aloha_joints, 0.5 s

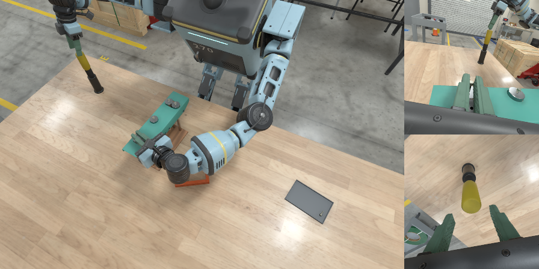R joints 136 93 -81 117 -89 102 -137, 395 -506 249, 21 -7 -98, 34 94 0, 58. L joints 102 10 -63 46 140 -75 95, 614 -48 204, -27 -95 -15, -96 27 -2, 8. Torso joints 355. Base. Camera 904 370 901, -47 -27 -84, -46 89 -2
[1.778, 0.178, -1.091, 0.811, 2.449, -1.318, 1.659, 0.07, 2.375, 1.626, -1.422, 2.038, -1.548, 1.787, -2.391, 0.53, 0.355, 0.000, 0.000, 0.000]

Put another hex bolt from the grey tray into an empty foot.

[1.779, 0.175, -1.090, 0.800, 2.448, -1.324, 1.655, 0.00, 2.375, 1.626, -1.422, 2.038, -1.549, 1.787, -2.391, 0.53, 0.355, 0.000, 0.000, 0.000]
